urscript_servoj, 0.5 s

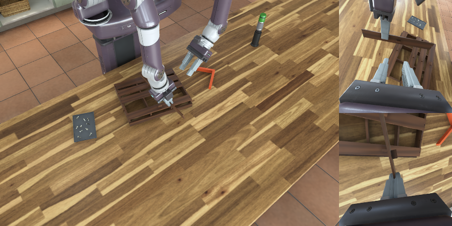R joints -4 50 27 98 79 19 -73, 404 -91 139, 0 32 -95, 1 95 32, 4. L joints 3 45 29 110 92 44 -6, 350 47 201, 0 -70 -72, -100 0 0, 38. Torso joints 850. Base. Camera 1016 -581 1022, -49 40 -77, 62 79 1
servoj([-0.0778, 0.8730, 0.4643, 1.7122, 1.3746, 0.3295, -1.2755]) # right
rq_move(245) # right
servoj([0.0438, 0.7915, 0.5029, 1.9228, 1.6020, 0.7743, -0.1066]) # left
rq_move(153) # left
set_torso([0.850])
set_base([0.000, 0.000, 0.0000])

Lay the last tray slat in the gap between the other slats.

servoj([-0.0534, 0.9222, 0.5548, 1.5724, 1.5205, 0.7242, -1.4411]) # right
rq_move(255) # right
servoj([0.0429, 0.7936, 0.5012, 1.9209, 1.6001, 0.7737, -0.1035]) # left
set_torso([0.851])
